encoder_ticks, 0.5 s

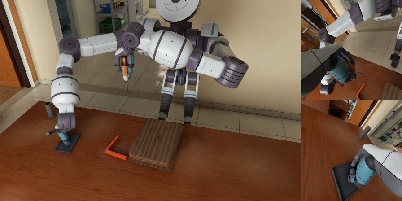R joints 124 52 -121 83 -96 97 -18, 702 -512 3, 0 1 -100, -66 -75 0, 0, tips 24 43 133, 27 73 135, 9 54 93. L joints 126 17 -72 104 -63 78 146, 516 -183 393, 7 2 -100, 55 83 5, 25, tips 21 -34 152, 33 -79 154, 8 -79 154. Torso joints 388. Base. Camera 1537 259 971, -79 -24 -56, -28 96 -2
3461,2637,668,2990,961,3151,1843,0,24,43,133,27,73,135,9,54,93,3480,2237,1230,3234,1326,2933,3710,25,21,-34,152,33,-79,154,8,-79,154,388,0,0,2048

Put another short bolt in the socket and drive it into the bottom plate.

3458,2636,668,2987,960,3149,1843,0,24,48,133,27,69,136,9,55,92,3481,2237,1230,3233,1326,2934,3710,10,22,-58,145,31,-67,151,9,-69,150,388,0,0,2048
